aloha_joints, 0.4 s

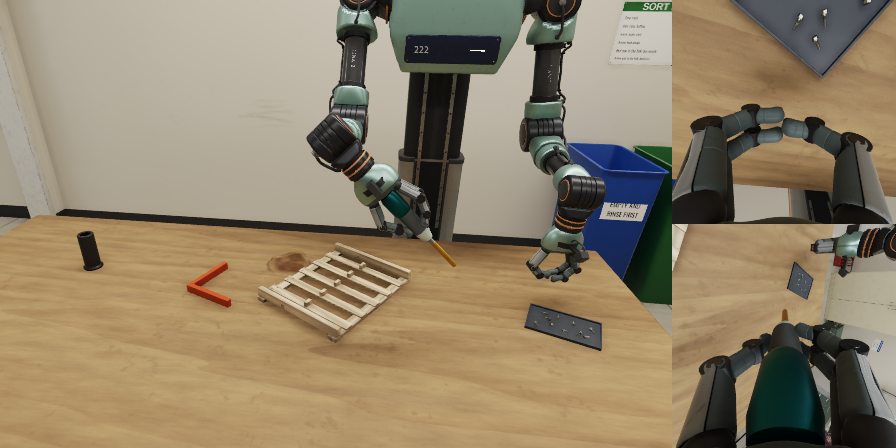R joints 22 1 81 47 -99 -84, 533 -79 245, 0 71 -71, -6 70 71, 21, tips 0 -20 145, 12 19 146, -12 18 146. L joints -3 5 90 9 -92 101, 377 258 50, -9 -5 -99, 19 -98 4, 0, tips 0 7 124, 12 -8 127, -12 -8 127. Torso joints 864. Base. Camera 1306 -138 605, -90 -11 -43, -13 99 1
[-0.057, 0.095, 1.566, 0.149, -1.597, 1.761, 0.00, 0.000, 0.007, 0.124, 0.012, -0.008, 0.127, -0.012, -0.008, 0.127, 0.383, 0.017, 1.421, 0.823, -1.737, -1.462, 0.17, 0.000, -0.020, 0.145, 0.012, 0.019, 0.146, -0.012, 0.018, 0.146, 0.864, 0.000, 0.000, 0.000]

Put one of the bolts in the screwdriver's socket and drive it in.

[0.201, 0.103, 1.215, 0.118, -1.523, 1.916, 0.07, 0.000, 0.014, 0.129, 0.012, -0.013, 0.130, -0.012, -0.012, 0.130, 0.382, 0.017, 1.427, 0.823, -1.739, -1.459, 0.05, 0.000, 0.002, 0.135, 0.012, 0.002, 0.140, -0.012, 0.002, 0.139, 0.864, 0.000, 0.000, 0.000]
